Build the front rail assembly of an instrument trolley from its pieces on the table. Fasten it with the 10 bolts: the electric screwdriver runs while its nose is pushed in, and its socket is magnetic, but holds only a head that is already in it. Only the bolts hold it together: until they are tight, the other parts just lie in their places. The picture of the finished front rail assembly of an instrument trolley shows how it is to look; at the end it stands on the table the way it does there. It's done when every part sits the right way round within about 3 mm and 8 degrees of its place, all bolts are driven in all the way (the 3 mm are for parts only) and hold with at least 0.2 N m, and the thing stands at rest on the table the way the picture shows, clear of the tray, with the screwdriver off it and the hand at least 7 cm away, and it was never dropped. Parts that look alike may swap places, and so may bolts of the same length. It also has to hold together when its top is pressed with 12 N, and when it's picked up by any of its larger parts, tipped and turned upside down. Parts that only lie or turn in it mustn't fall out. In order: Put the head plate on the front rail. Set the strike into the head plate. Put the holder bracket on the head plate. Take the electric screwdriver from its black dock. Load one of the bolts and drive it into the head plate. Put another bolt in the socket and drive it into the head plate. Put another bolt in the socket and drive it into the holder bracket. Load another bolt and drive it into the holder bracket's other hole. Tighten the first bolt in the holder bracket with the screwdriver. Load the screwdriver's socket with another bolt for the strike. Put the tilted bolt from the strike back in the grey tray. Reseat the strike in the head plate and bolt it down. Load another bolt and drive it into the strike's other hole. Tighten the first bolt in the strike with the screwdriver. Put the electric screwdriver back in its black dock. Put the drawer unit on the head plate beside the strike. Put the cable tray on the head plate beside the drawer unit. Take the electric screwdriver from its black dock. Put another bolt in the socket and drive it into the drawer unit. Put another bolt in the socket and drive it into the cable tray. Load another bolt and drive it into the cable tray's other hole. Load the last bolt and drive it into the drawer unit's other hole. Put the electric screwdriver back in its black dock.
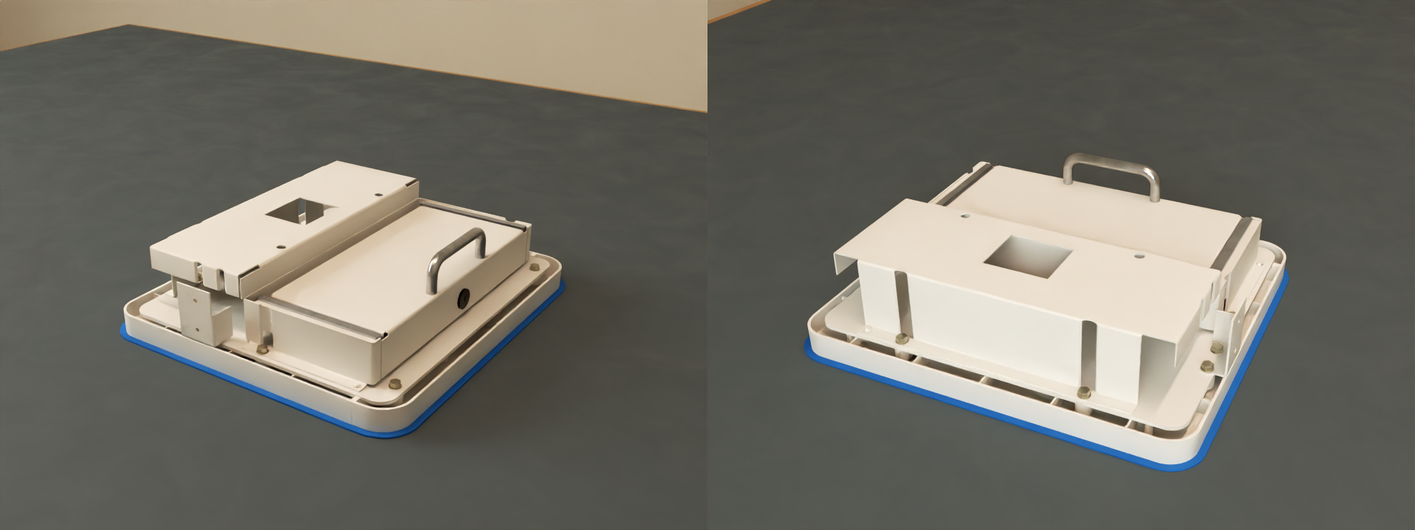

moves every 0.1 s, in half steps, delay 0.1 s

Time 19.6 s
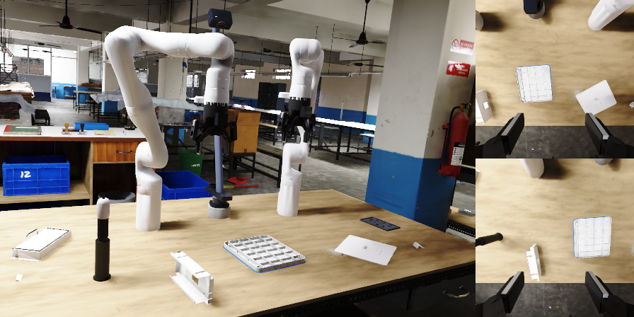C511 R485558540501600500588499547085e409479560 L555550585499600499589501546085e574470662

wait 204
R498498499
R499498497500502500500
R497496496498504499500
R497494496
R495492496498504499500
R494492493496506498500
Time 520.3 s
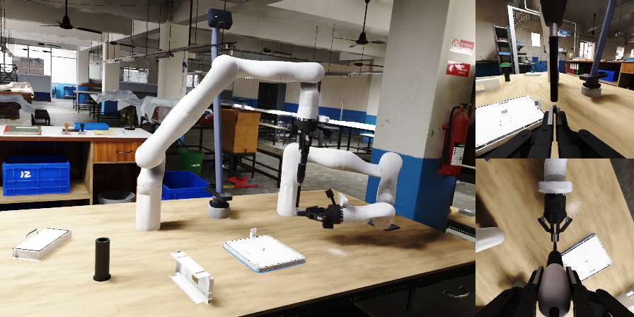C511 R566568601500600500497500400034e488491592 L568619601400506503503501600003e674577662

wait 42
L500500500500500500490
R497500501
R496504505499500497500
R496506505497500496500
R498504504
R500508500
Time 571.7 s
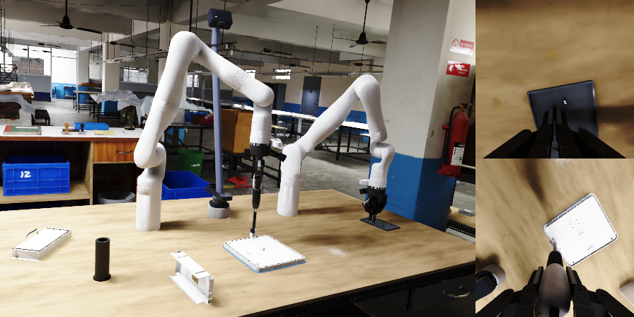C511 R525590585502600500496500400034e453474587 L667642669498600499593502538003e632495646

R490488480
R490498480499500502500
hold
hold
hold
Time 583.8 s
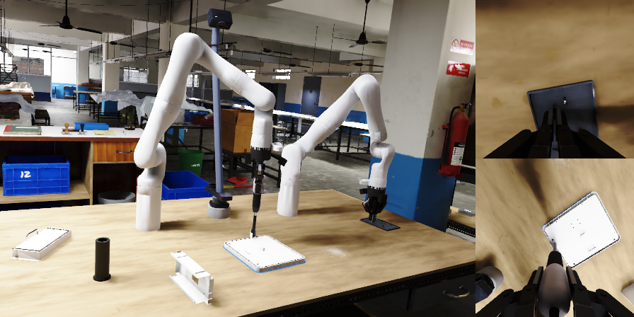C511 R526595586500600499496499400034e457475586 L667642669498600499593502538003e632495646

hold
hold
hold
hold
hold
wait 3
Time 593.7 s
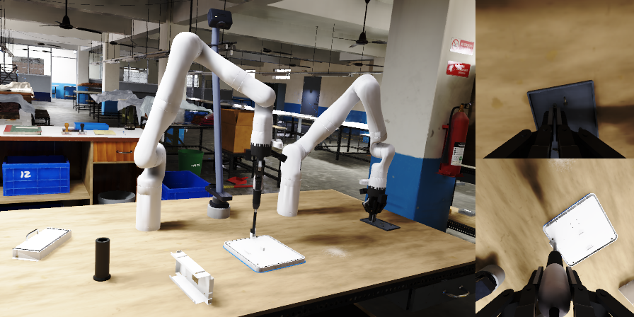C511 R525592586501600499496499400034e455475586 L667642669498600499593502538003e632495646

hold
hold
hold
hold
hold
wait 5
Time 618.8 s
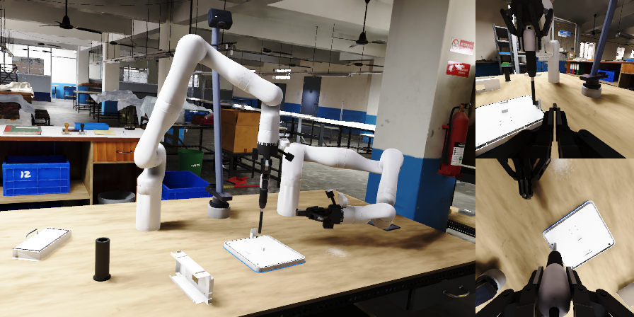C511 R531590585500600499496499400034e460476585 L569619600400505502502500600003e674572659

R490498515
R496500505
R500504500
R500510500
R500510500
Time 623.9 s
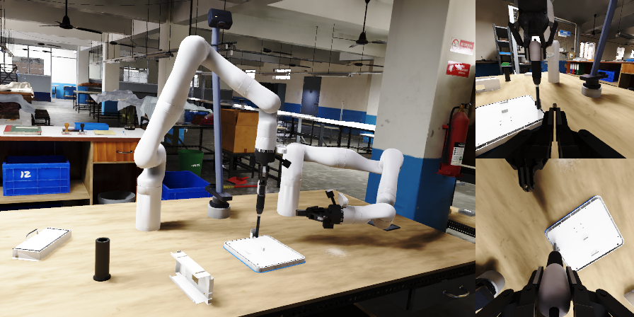C511 R530597588500600499496499400034e462477585 L569619600400505502502500600003e674572659

hold
hold
hold
R500510500
hold
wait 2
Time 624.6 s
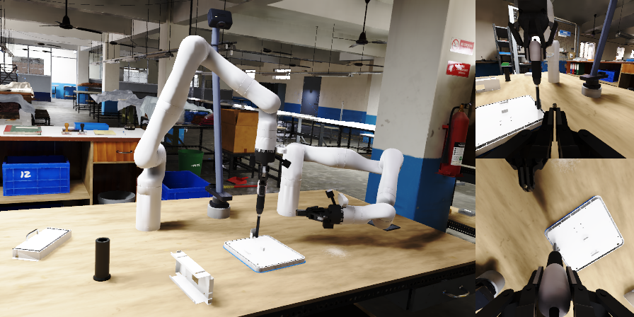C511 R530597588500600499497499400034e461477585 L569619600400505502502500600003e674572659

hold
R500512500
hold
hold
hold
R499510502
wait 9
R500512500
hold
hold
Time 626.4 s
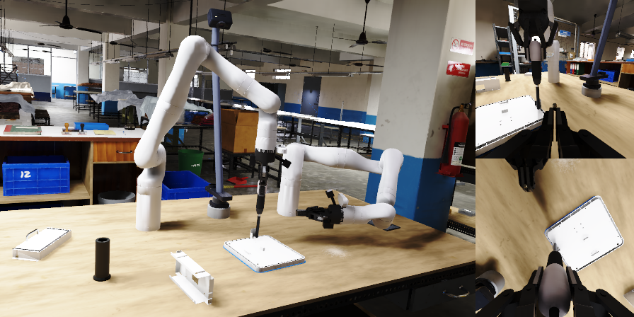C511 R530597588500600499497499400034e462477585 L569619600400505502502500600003e674572659

hold
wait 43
R498504499
R498490499
R500466500
R499440502
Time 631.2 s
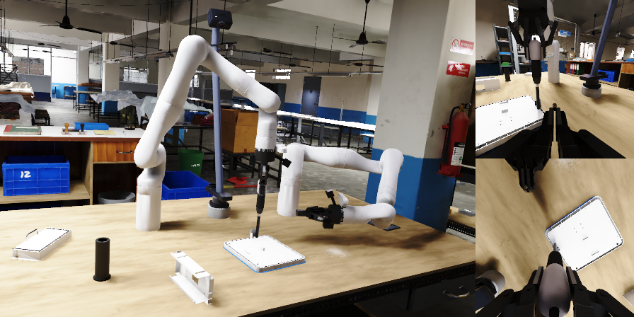C511 R530596588500600499496499400034e461477585 L569619600400505502502500600003e674572659

R502414501
R502406501
R513408504
R536418513
R560440522
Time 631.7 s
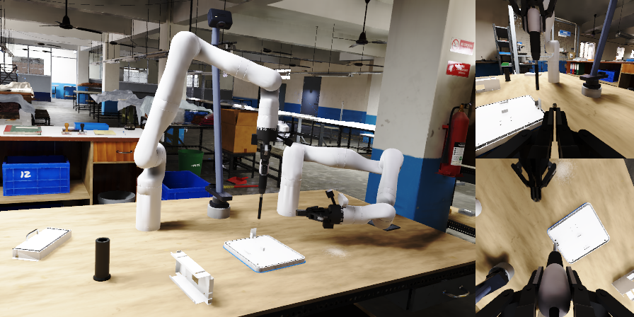C511 R531575588501600499496499400034e454474588 L569619600400505502502500600003e674572659

R579464529
R588480533
R592486535501500498500
R591486532
R587488531
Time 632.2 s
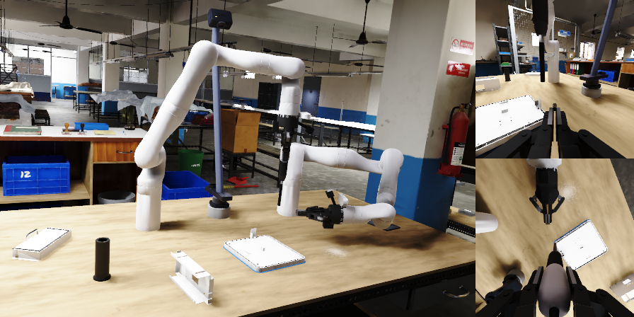C511 R551565596500600500496500400034e472481588 L569619600400506502502500600003e674572659

R571498527
R543512516
R519520507
R506512501
hold
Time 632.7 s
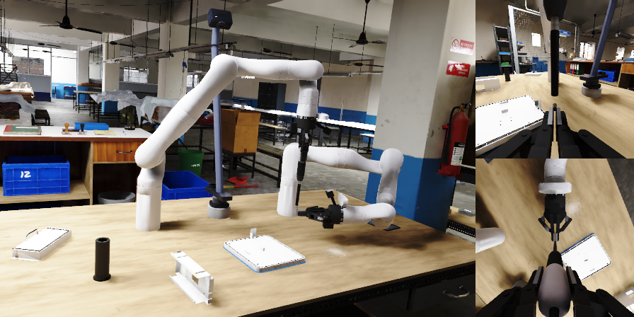C511 R566567601501600500496500400034e487490591 L569619600400505502502500600003e674572659

R500496500501500498500
hold
hold
Le503522512
hold
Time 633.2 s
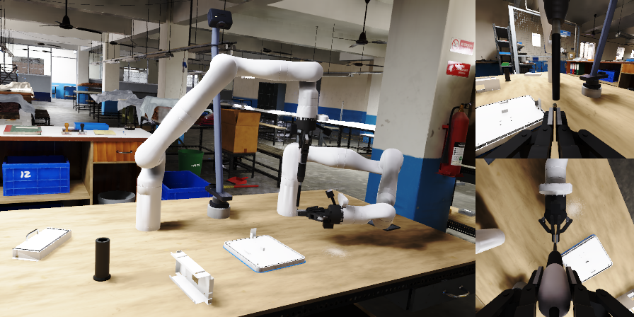C511 R566567601502600500496500400034e487490590 L569619600400505502502500600003e674572659

hold
hold
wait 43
R500502496
R501508494
R501508494499500502500
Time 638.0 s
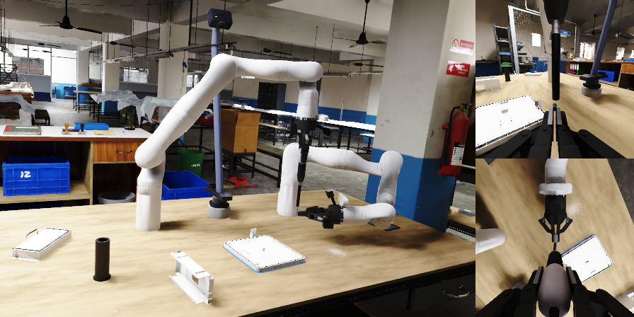C511 R566567601502600500497500400034e487490590 L569619600400505502502500600003e674575661

R501506498
R500506500
R500508500
R500508500
R500510500
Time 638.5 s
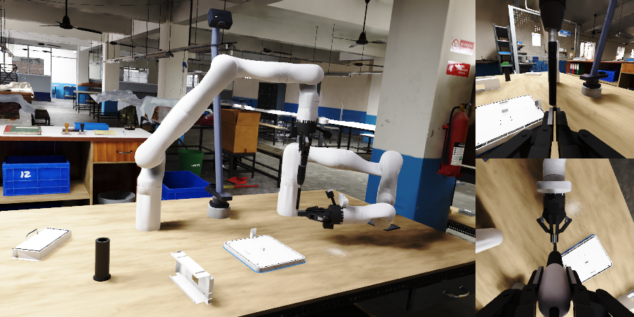C511 R566569600501600500497500400034e487491590 L569619600400506502502500600003e674575661

hold
hold
R500498500
R500492500
R499488502
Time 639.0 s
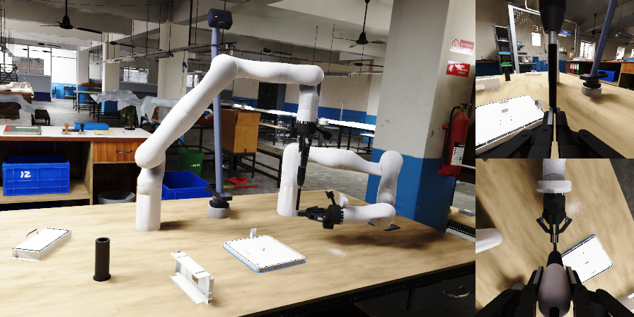C511 R566570600501600500497500400034e487491590 L569620600400506502502500600003e674575661

R500484504 L500500500
R500486504
hold
R500498500
hold
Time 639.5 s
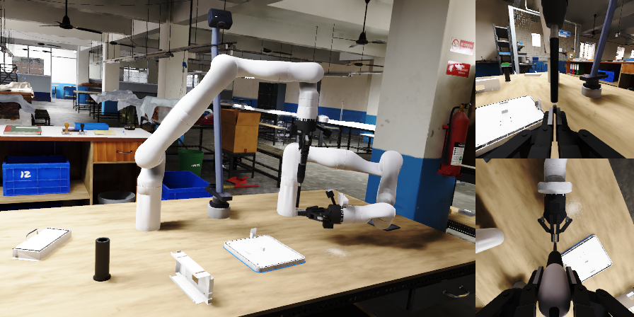C511 R566568601501600500497500400034e487491590 L568619600400505502502500600003e674575661

Re498496508 Le501514507
hold
hold
hold
hold
hold
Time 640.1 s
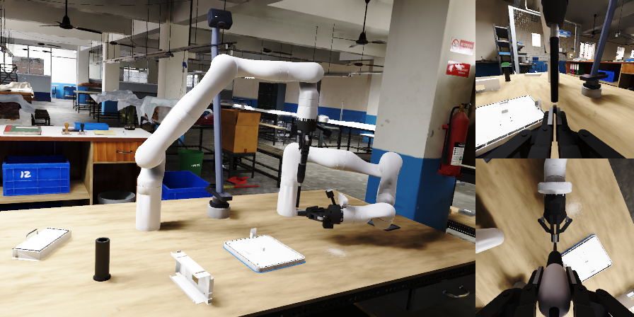C511 R566568601501600500497500400034e487490592 L568619600400505502502500600003e674577662

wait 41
L500500500500500500490
R497500501
R494504504499500497500
R494504504497500496500
R498504504
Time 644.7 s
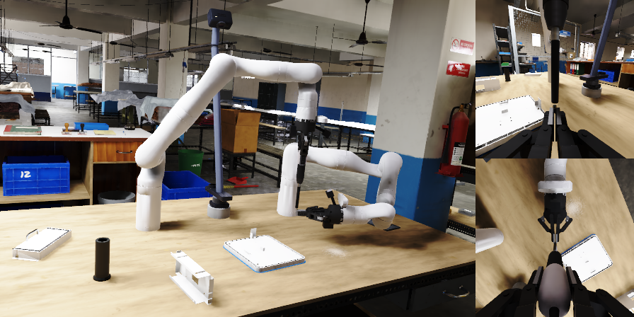C511 R566569601502600499497499400034e486490592 L568619600400505502502500600002e674577662

R500508500
R500514500
R500516500
R498520499
R500518500
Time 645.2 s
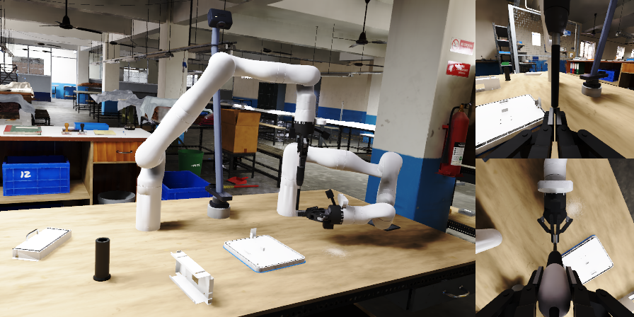C511 R566571601503600498497498400034e485489592 L569620600400506502502500600002e674577661

hold
R498504499
R498492499
R498490499
hold
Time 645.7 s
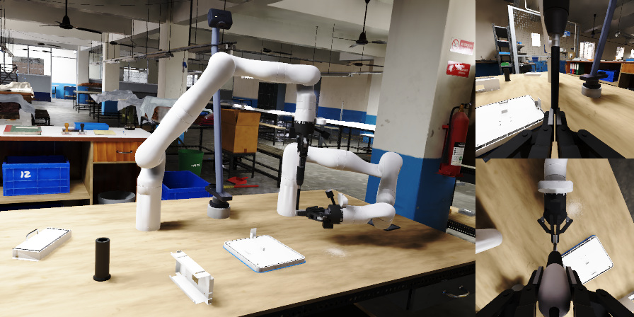C511 R566570601503600499497499400034e485489592 L568619601400506503503500600001e674577661

hold
hold
hold
Le500508504
hold
hold
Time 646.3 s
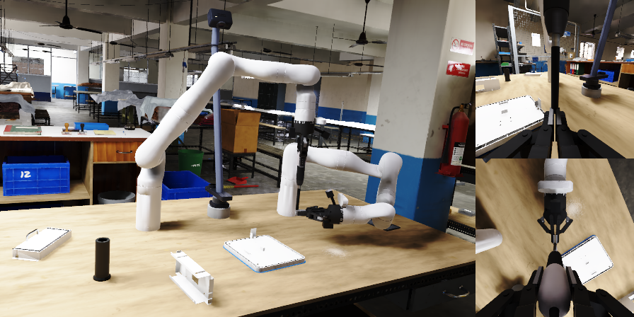C511 R566570601503600499497499400034e485488592 L568619600400505503503500600002e674577662

hold
hold
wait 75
L500500500500500500514
L500500500500500500503
L502500501
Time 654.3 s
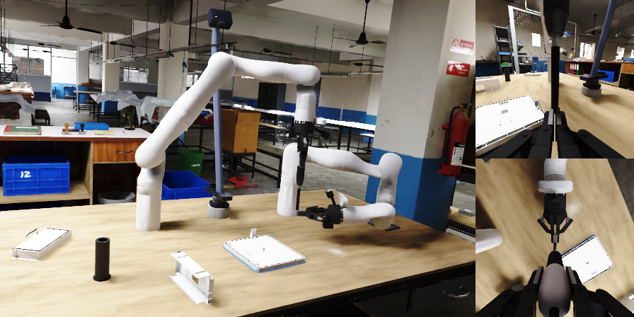C511 R565570601503600499497499400034e485488592 L568619600400505502502500600002e675578662

R502494501 L509500500
R500488500 L516500499
R491482491 L527498499
R480480477 L537498502499500497500
R462488453 L561498511493502488500
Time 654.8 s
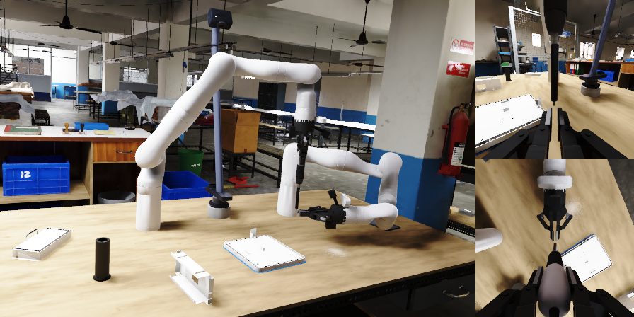C511 R565569601502600498497498400034e485488592 L571619600400505502502500600008e675577663

R445506434 L580500523486502478500
R433516422502500501500 L592502530482502472500
R431514421 L590504539480506468500
R432514419 L590502543480508464500
R432516419 L591502546480508464500
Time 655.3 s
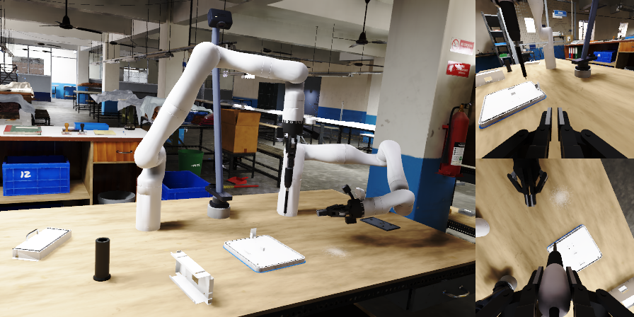C511 R550570584503600499497499400034e470481585 L593620606403525502505513599008e675563674

R430516418501500503500 L589504545480508464500
R432514419 L589504547480510462500
R432518419 L588502548482512463500
R435522423 L589504551482514463500
R449534440 L589504551482514463500
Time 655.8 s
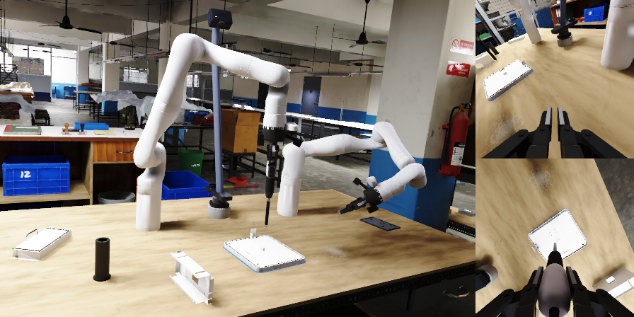C511 R532575562502600500497500400034e456476580 L617620619417556501519527594008e671544689

R466550459 L589500551484516464500
R484560483499500502500 L588502553487516463500
R494556493 L587502555487518463500
R502534501 L585502558487518463500
R501512503 L583500559489518464500
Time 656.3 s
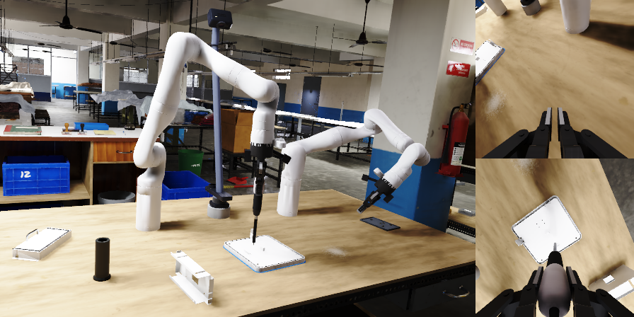C511 R524588553501600500497500400034e455477576 L641621632440580500542531585008e664531702

L580500560491518463500
L580500560491518463500
R500498500 L581500563491520463500e461476559
L580500565493520463500
L578502564496520463500
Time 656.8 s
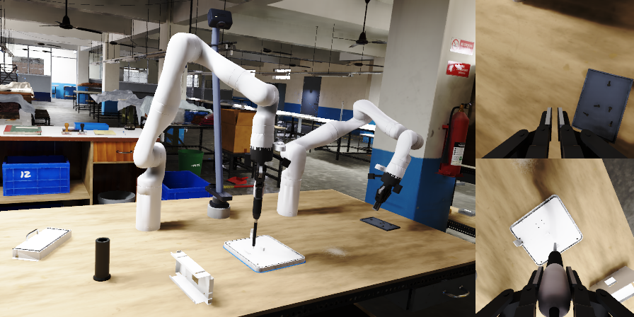C511 R524590553501600499497499400034e455477576 L663621649470595499565521573008e654522717

L572508563497518465500
L557526552498516472500
L540544537499510479500
L520558518499506488500e507528519
L507556508501502494500
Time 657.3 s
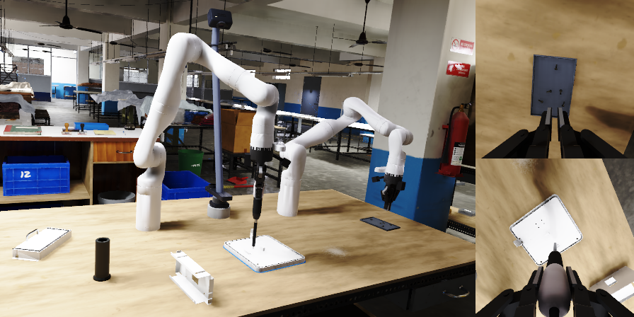C511 R524590553501600499497499400034e455477576 L680626663496600498579504562008e647521729

L500538500
L497516496
hold
hold
hold
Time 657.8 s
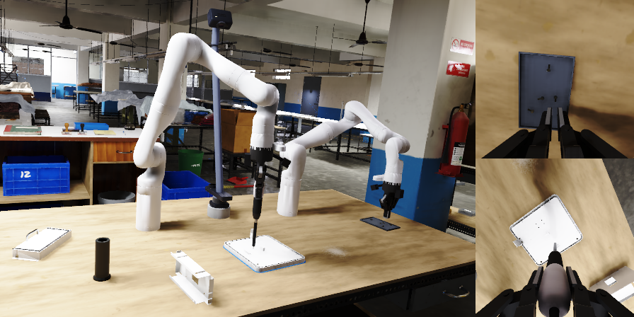C511 R524590553501600499497499400034e455477576 L681634664499600499579502561008e649525730

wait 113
R495500496 L502506501
R489502490 L502516501
R486504487 L502524501
R491504491498500499500 L502524501
R494504495 L502522501
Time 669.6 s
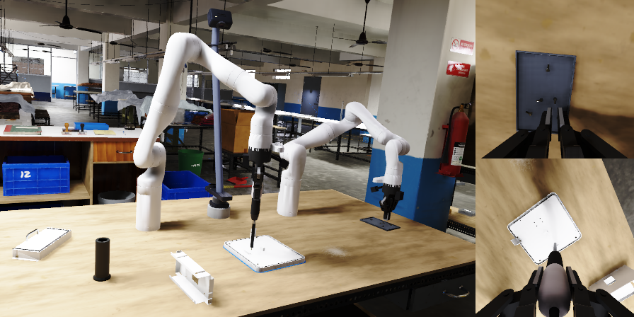C511 R522591552501600499497499400034e454477576 L682636664499600499579502561008e650526730

R497502496 L500522500
L500516500
R500500500 L500510500
L500504500
L498502499500500500492
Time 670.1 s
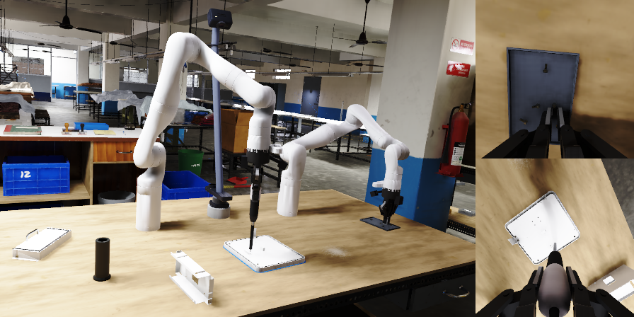C511 R521592551502600499497499400034e454477576 L682641664499600499579502561008e651529730

hold
hold
L499498502
hold
L502502501
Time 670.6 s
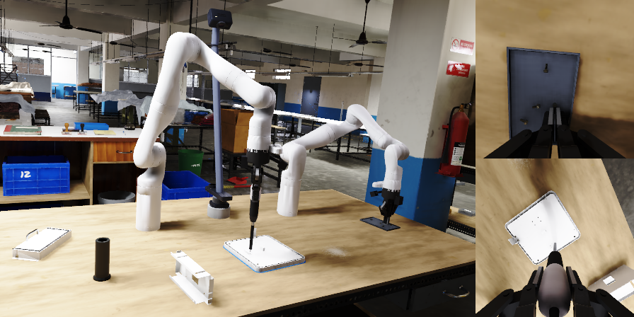C511 R521592551501600499497499400034e454477576 L682642664499600499579502561002e651529730

L500504500500500500508
hold
hold
hold
L500502500
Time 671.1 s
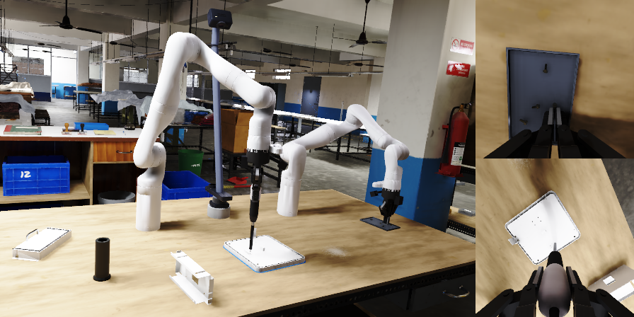C511 R521592551501600499497499400034e454477576 L682642664499600499579502561002e651529730

hold
hold
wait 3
Le483416439
hold
hold
